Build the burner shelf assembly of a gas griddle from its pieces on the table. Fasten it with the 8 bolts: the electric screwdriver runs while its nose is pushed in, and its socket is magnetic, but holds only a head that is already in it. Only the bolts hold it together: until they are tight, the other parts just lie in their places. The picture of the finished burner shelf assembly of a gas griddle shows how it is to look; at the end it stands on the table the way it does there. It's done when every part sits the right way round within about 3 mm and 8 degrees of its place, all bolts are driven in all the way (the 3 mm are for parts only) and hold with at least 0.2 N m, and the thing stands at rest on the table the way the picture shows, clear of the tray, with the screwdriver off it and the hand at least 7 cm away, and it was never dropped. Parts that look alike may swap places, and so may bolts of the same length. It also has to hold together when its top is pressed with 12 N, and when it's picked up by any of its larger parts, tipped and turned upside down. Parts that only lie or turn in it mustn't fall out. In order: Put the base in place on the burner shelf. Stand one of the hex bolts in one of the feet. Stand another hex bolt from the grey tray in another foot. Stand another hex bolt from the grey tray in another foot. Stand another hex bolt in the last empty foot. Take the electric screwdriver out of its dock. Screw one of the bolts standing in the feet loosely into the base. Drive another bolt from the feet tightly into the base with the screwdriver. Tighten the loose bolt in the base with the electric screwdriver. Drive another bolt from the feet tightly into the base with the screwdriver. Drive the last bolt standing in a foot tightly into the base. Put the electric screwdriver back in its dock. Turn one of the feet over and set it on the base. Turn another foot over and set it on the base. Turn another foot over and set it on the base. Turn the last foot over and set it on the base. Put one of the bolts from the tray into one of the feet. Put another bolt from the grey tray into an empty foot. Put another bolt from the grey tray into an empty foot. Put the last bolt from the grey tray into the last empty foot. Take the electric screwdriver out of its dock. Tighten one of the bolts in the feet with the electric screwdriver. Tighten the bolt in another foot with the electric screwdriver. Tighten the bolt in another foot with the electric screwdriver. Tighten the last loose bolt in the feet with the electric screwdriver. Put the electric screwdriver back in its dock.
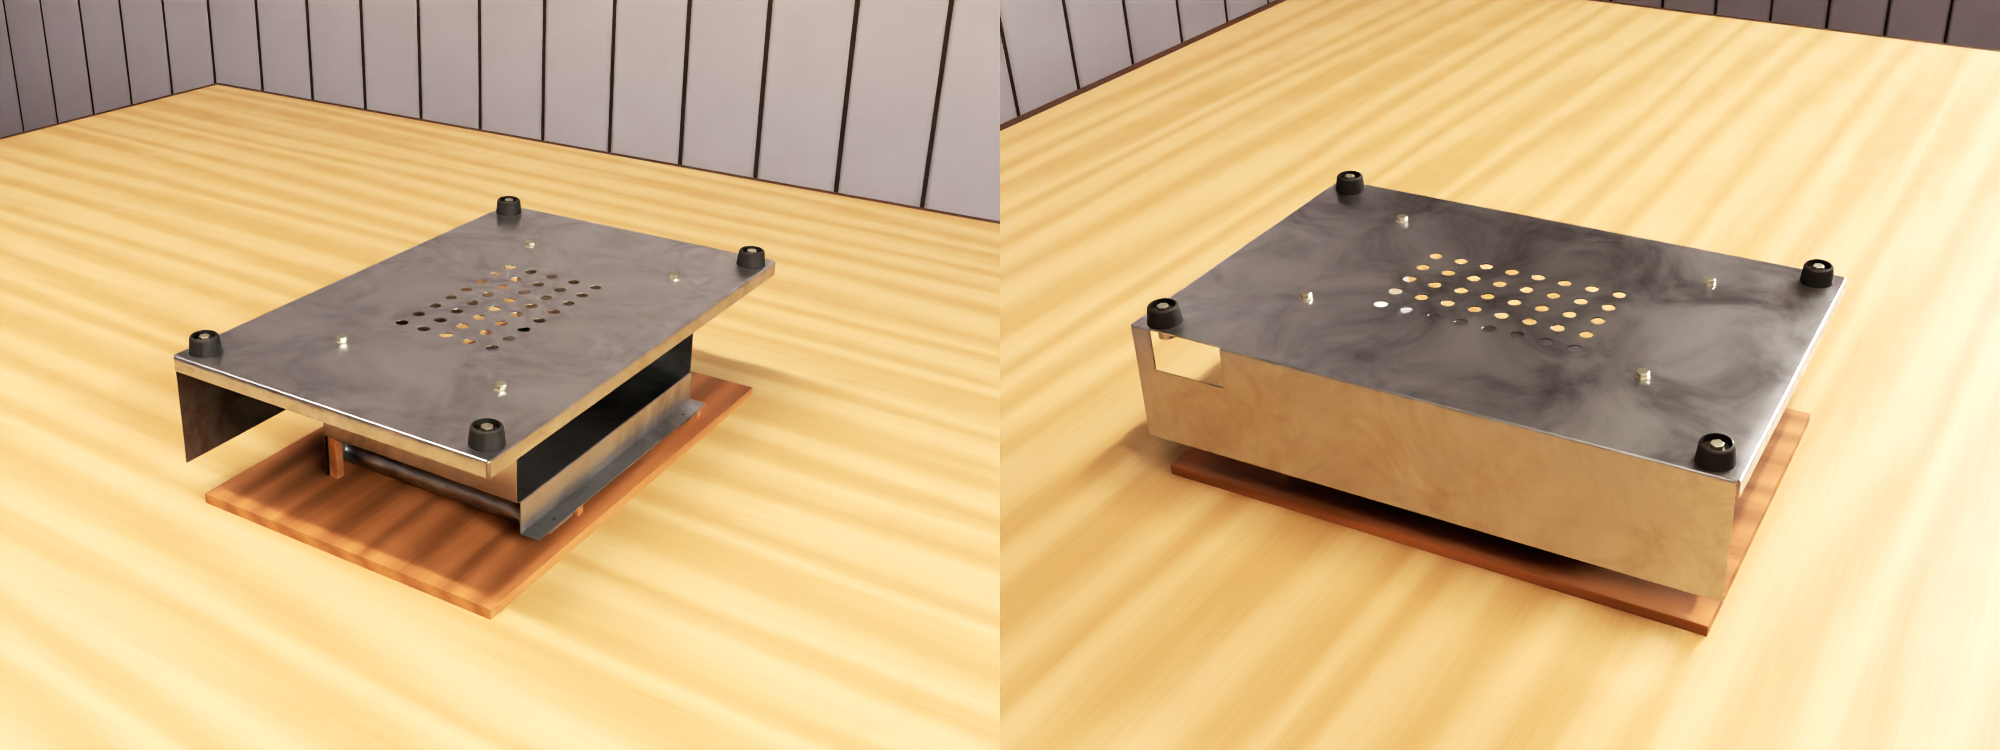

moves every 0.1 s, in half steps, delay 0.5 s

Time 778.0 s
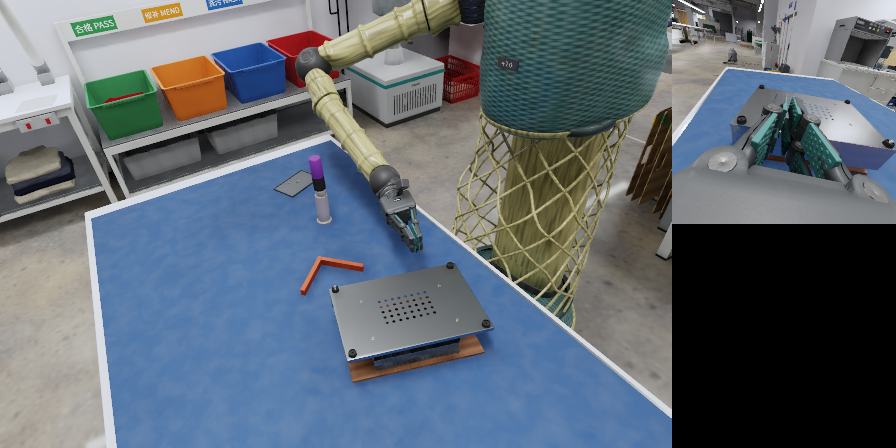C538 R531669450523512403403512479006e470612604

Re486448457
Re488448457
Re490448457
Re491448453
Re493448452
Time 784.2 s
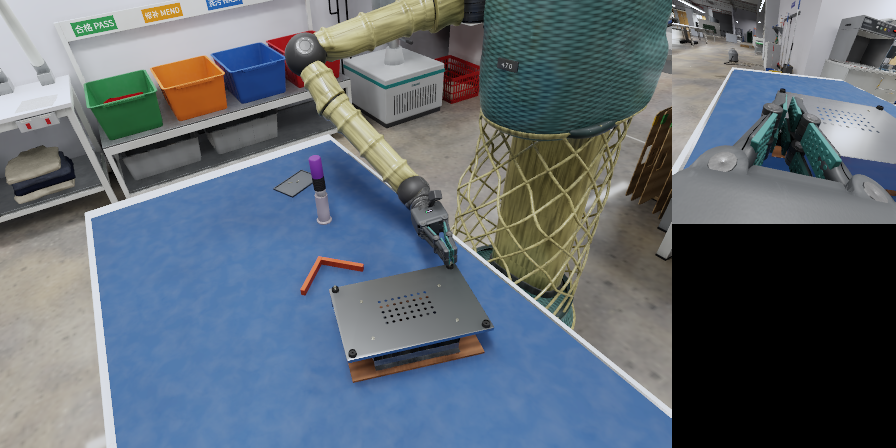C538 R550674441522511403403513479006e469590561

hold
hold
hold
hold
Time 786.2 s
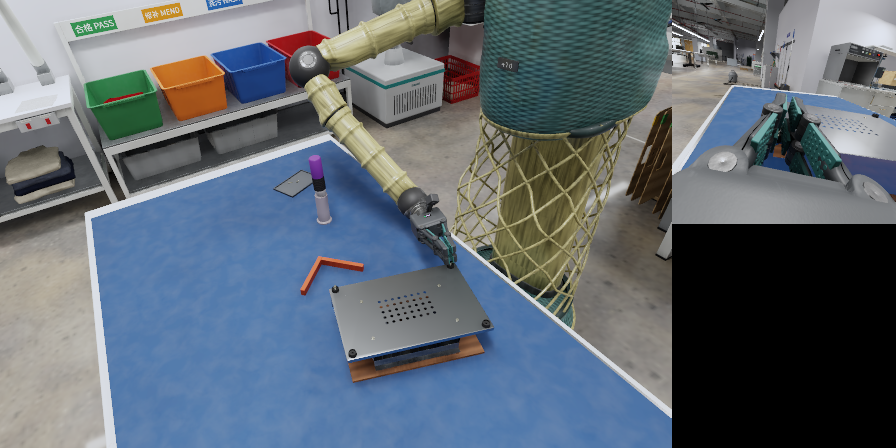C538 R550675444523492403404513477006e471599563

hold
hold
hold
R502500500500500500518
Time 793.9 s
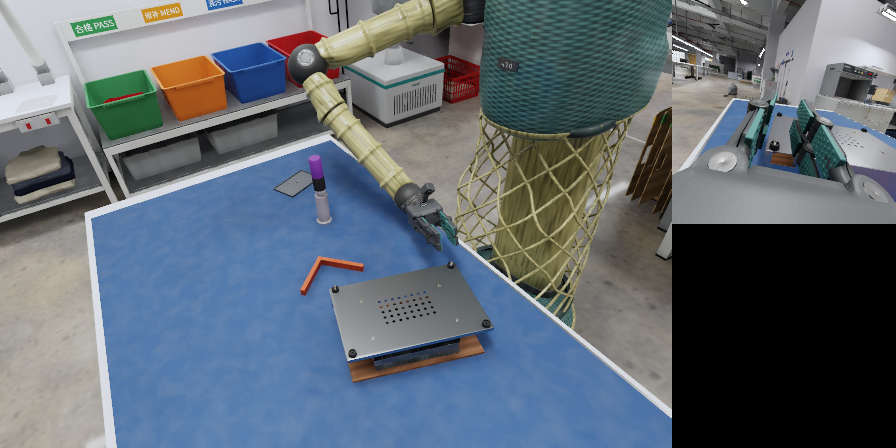C538 R548666451524484404404508474029e468598571

R481504568495466571500
R479506568491464571500e511398509
R477506573489460569500
R475508575485458568500
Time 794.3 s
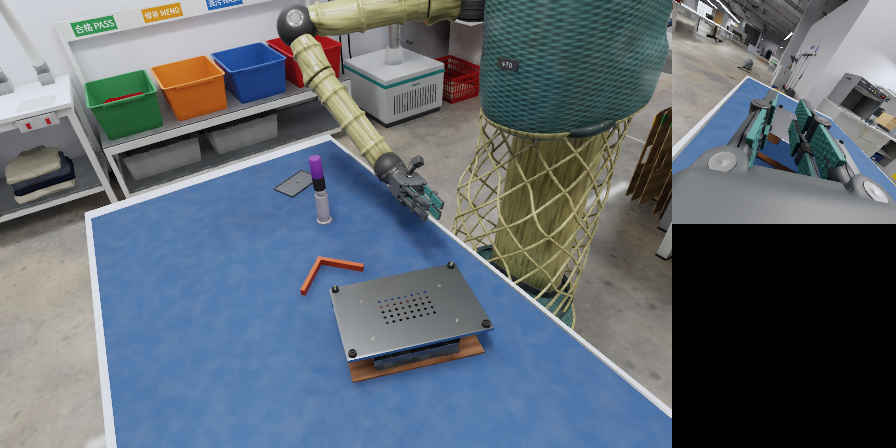C538 R542660470539501408411473463026e463573584

R471510577480456566500
R468510580476454565500e517430508
R462510582474450563500
R460512580472448561500
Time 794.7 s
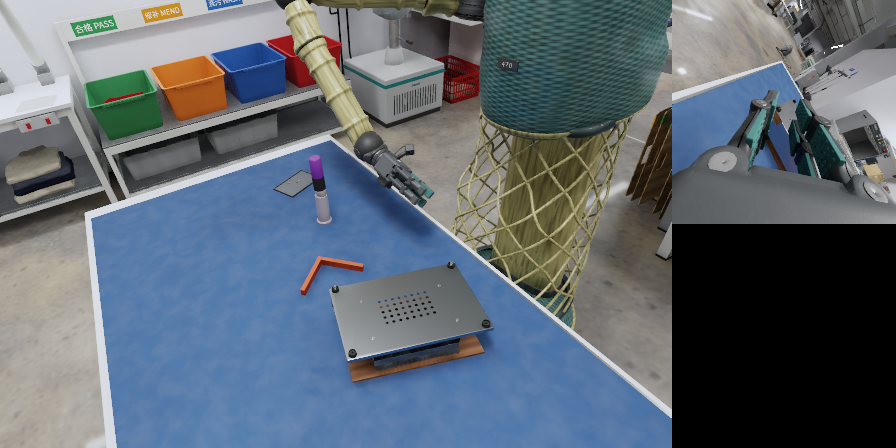C538 R538661486553522418448432448026e464551590

R453514579468448559500
R445516578466446560500e515462533
R437518575465446558500
R432518569465444556500e511474531
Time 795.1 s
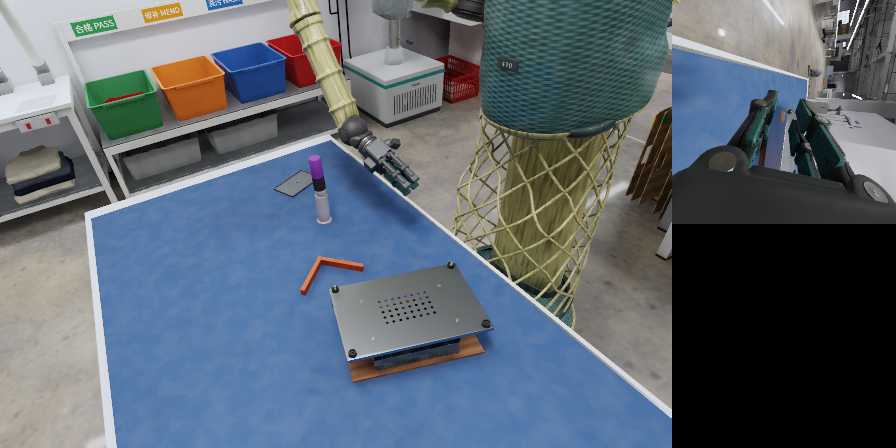C538 R531663506562542434512411455026e468532595

R426518566465442554500
R419518560465442554500
R415518555467442553500e509486531
R410518549469440553500
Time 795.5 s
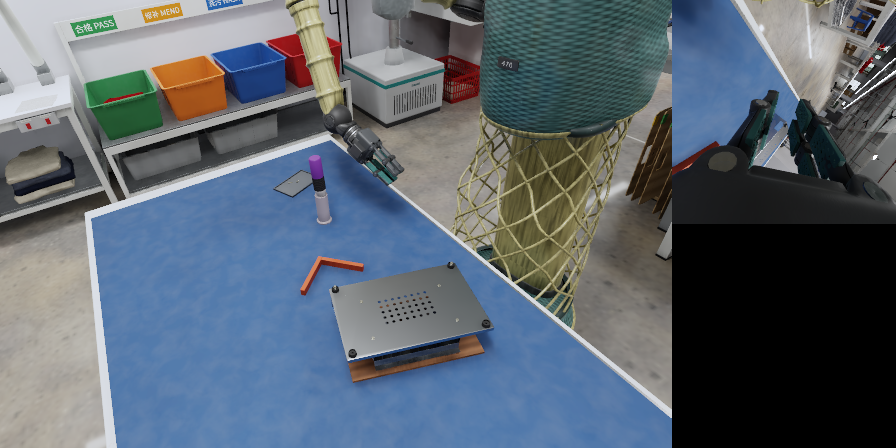C538 R522665521564554445556419486026e471526602

R410518545471440553500
R410516543473440555500
R410514543477440554500
R410512543481440554500e510484515
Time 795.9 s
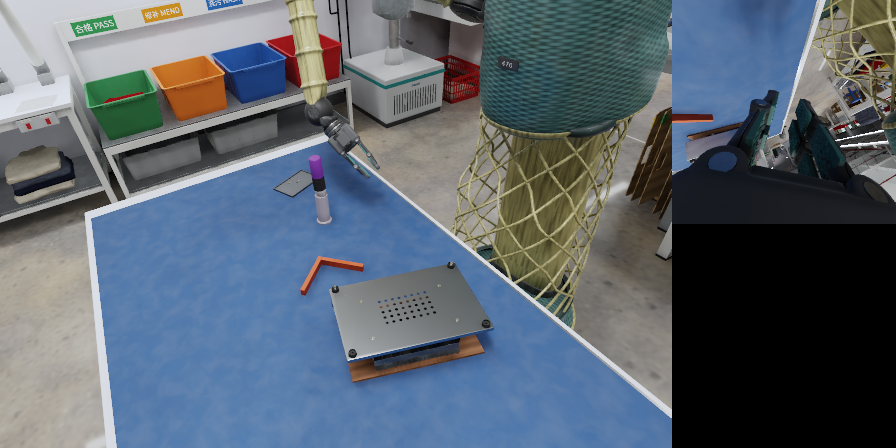C538 R507669535560565454580450534026e473522611

R412508541487442555500
R418504540492444557500
R424502542498450557500
R428502543506454558500e516454458
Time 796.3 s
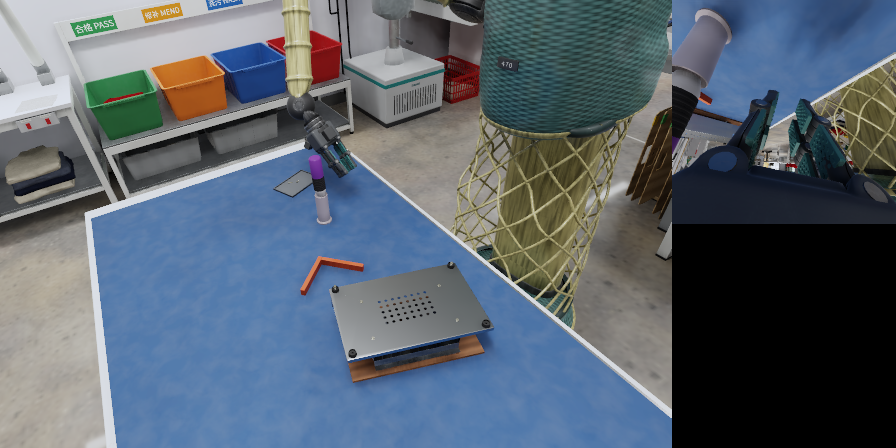C538 R487673546550578463567493574026e474520619

R432506541511462555500
R435506538513470551500
R434508541515476549500
R428514547517480547500e507482326
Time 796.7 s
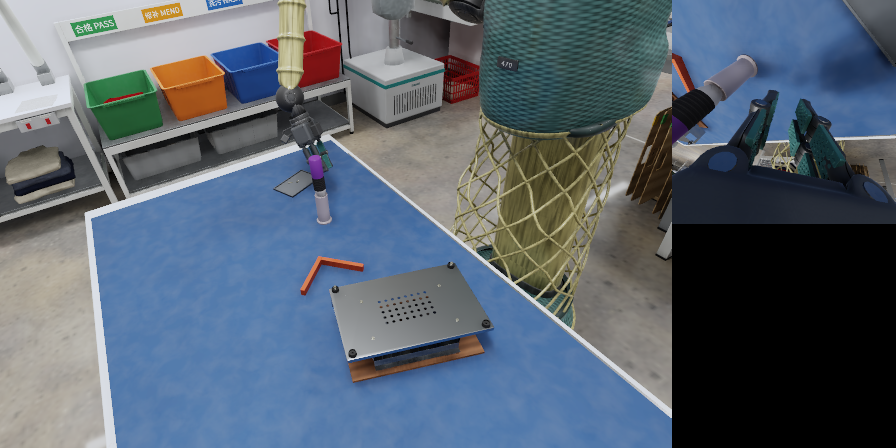C538 R467675556527592472520523595026e478514621

R422524550516484541500
R428538545513490529500e492544358
R442552540510496519500
R462558526505498512500
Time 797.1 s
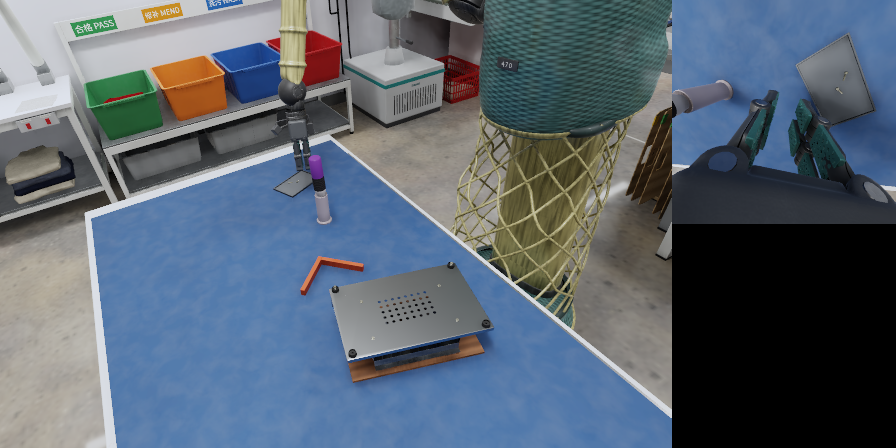C538 R454676565500598481489519598026e480507609

R483558510e480564458
R496546502e485550469
R500532500500500504500e492536477
R500516500
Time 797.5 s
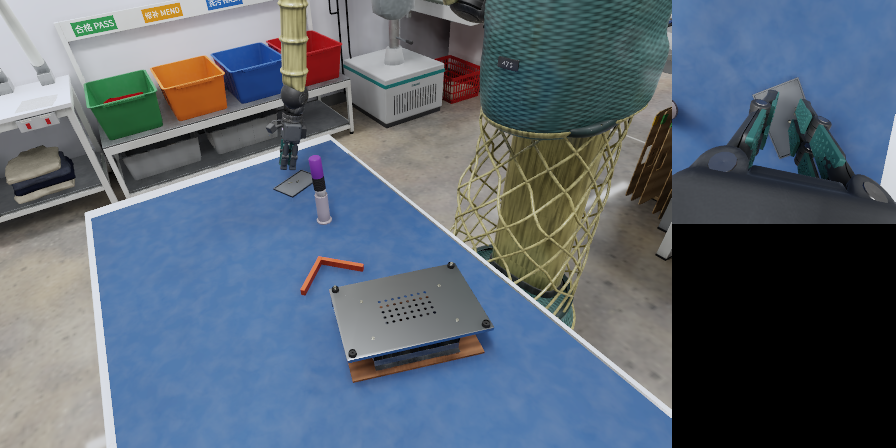C538 R437683576473596490474503597026e478513575

hold
hold
hold
hold
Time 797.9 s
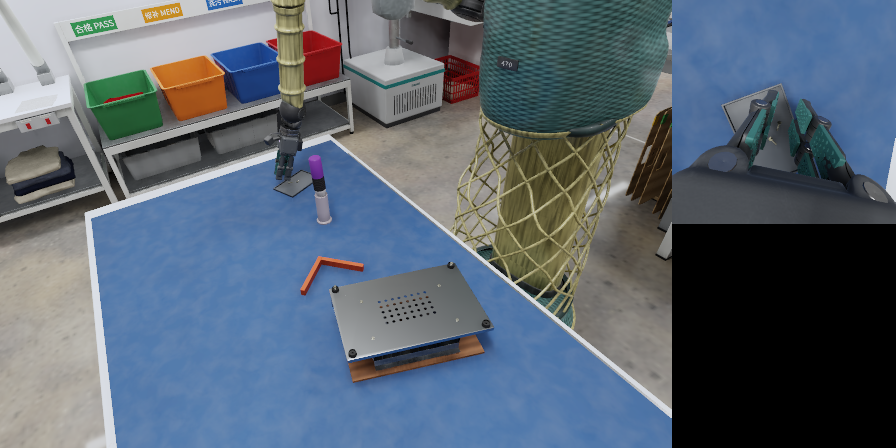C538 R434694579470595491473501596026e475522571

hold
hold
hold
hold
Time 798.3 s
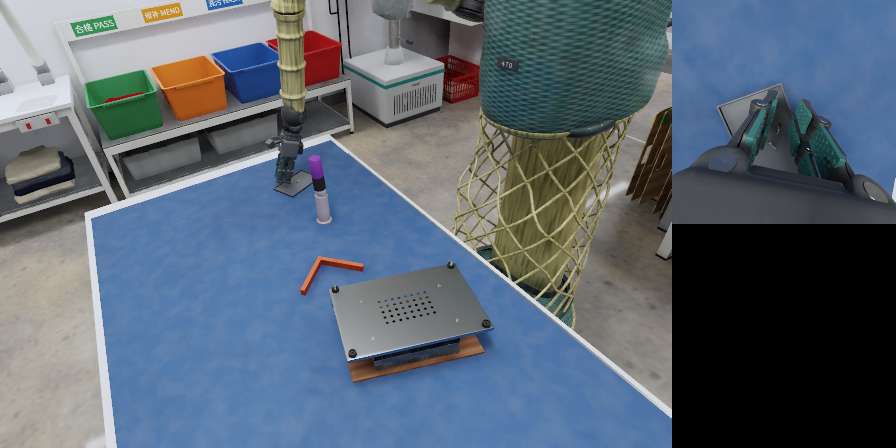C538 R433696579469595491473501596026e474524569

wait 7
R502500498500500500487
R502504500
R500506500
R500506500
R500506500
R500506500
R500506498
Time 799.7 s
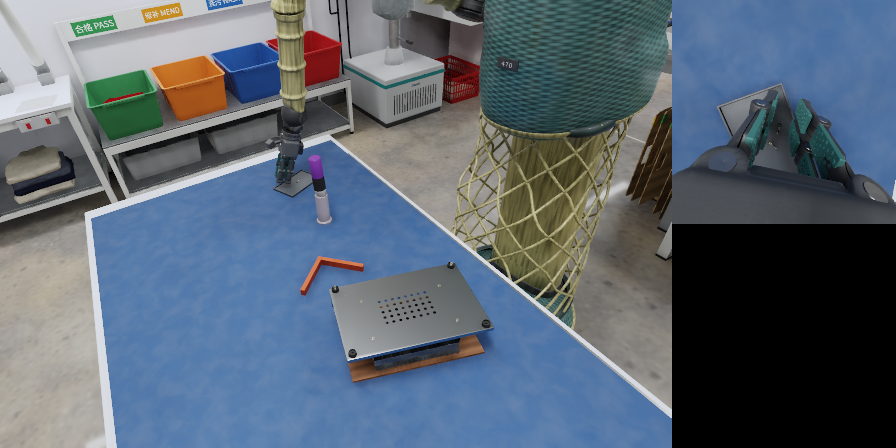C538 R434696579469595491473501596019e474525569

R502506498
R502506500
R500504500
R500504498
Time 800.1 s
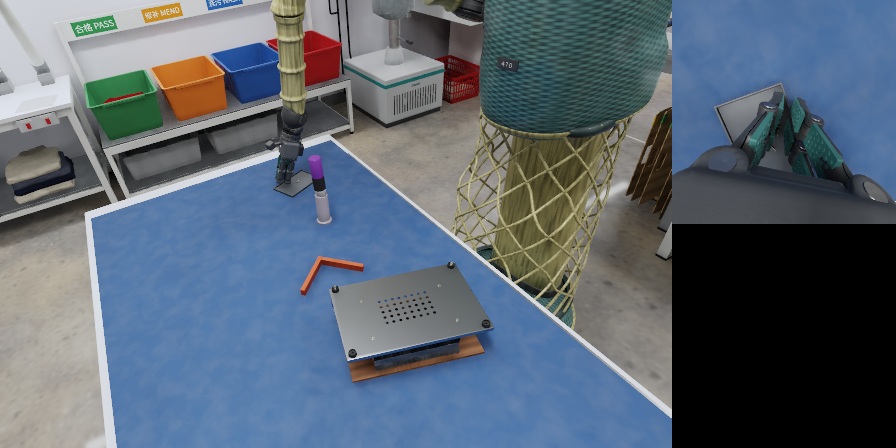C538 R433698579469595491473501596013e474526569

R500500500
hold
hold
hold
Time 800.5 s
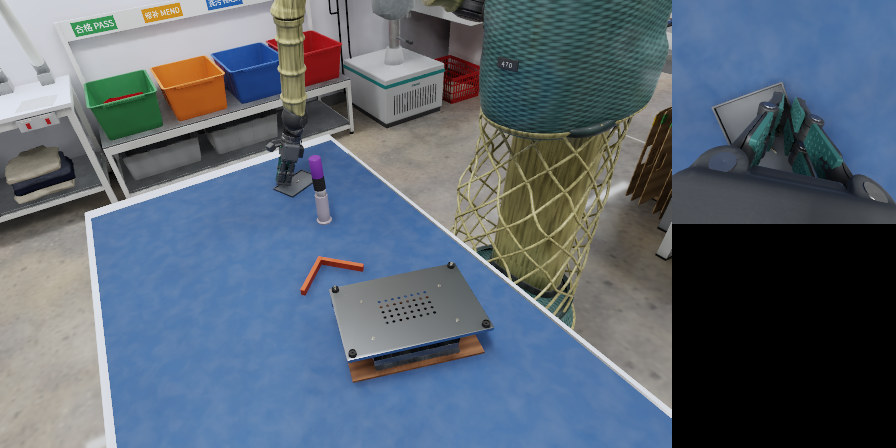C538 R433699579469595491473501596013e473528568

hold
hold
hold
hold
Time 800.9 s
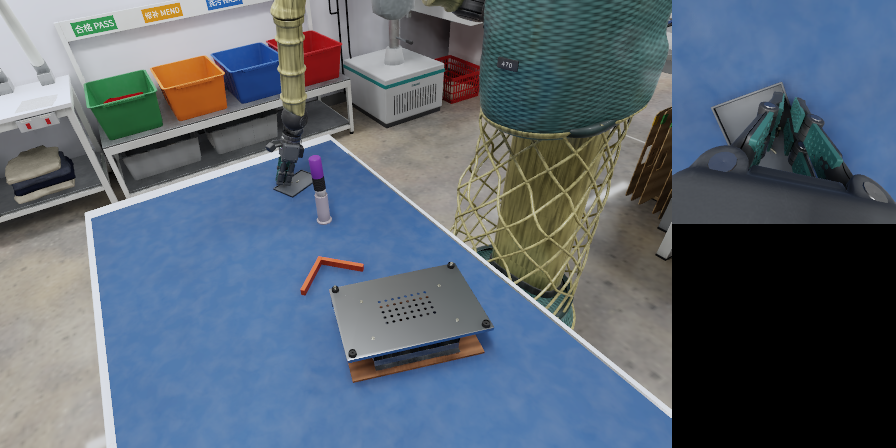C538 R433699579469595491473501596013e473528568

R500498498
R500498498502500500497
hold
R502498500500500502500
hold
R502502500
R500502498500500500491
hold
R500502500
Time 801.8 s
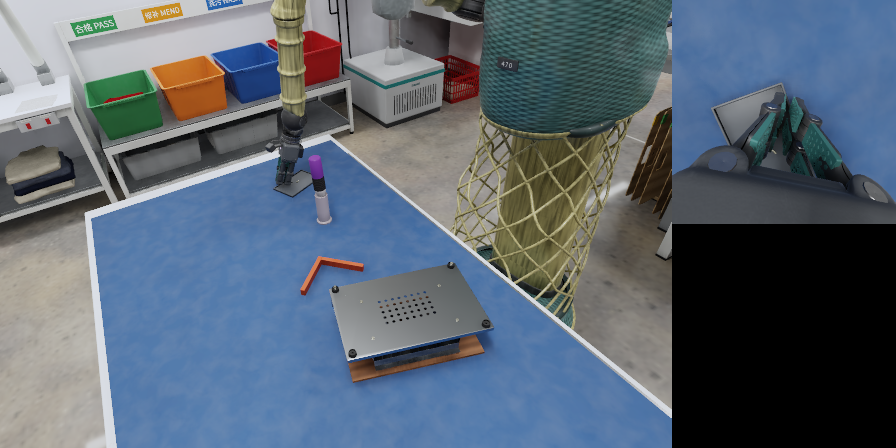C538 R433699579469595492473500596009e473528567

hold
hold
hold
hold
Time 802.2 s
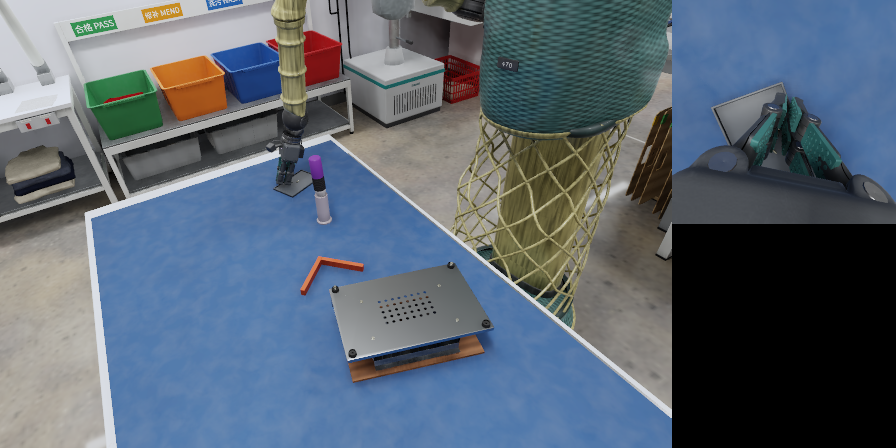C538 R433699579468595491473500596006e474528566

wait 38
R502494500
R502474500
R500450500
R500426500
R502410502e530412541
R502400500
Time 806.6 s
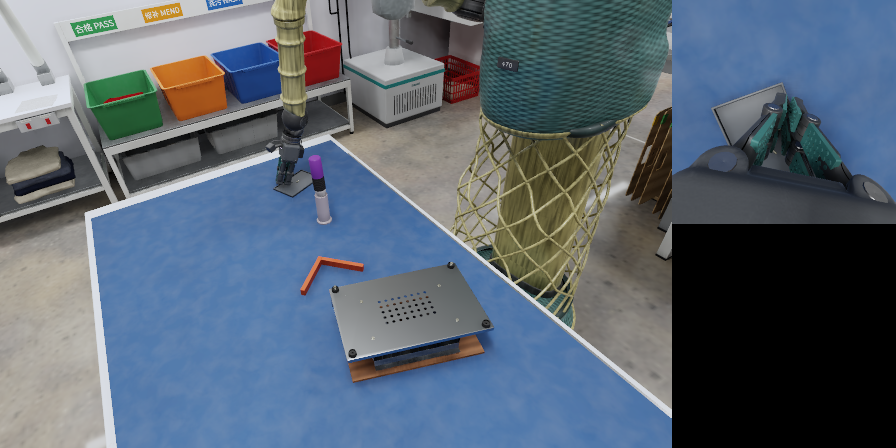C538 R433699579469595491474500596006e474528566

R500398500500502498500
R500398500500506498500
R500396502496512498500
R500396502494520497500
